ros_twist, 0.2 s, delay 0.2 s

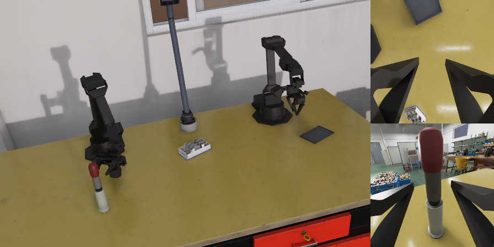R 489 -479 158, 89 -45 -2, -45 -89 0, 56. L 365 446 186, 0 0 -100, 100 -10 0, 40. Camera 1875 -343 1095, -86 15 -49, 23 97 -10

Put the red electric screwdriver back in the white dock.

right_twist: {linear: {x: -0.067, y: 0.032, z: 0.000}, angular: {x: 0.01, y: -0.01, z: 0.01}}
right_gripper: {position: 0.056}
left_twist: {linear: {x: 0.000, y: 0.000, z: 0.000}, angular: {x: 0.00, y: 0.00, z: 0.00}}
left_gripper: {position: 0.040}
